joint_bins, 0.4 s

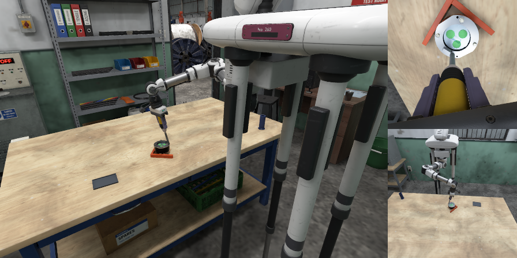R joints 28 102 -102 105 -81 87 -23, 684 148 175, -6 -18 -98, 99 11 -8, 33. Torso joints 690. Base. Camera -361 636 678, 75 -50 -42, -56 -83 -2

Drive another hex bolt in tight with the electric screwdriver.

78 126 109 78 142 170 124 0 128 128 128 128
